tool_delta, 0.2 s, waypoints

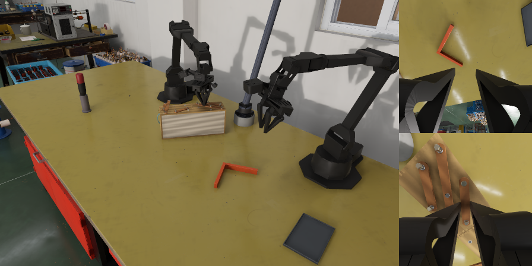R 23 513 1142, 1 100 -2, -40 -2 -91, 12. L 204 433 783, -28 96 -6, 24 1 -97, 30. Camera 664, 0 50 86, 100 -1 0

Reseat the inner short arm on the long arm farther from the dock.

R500500501500500500496
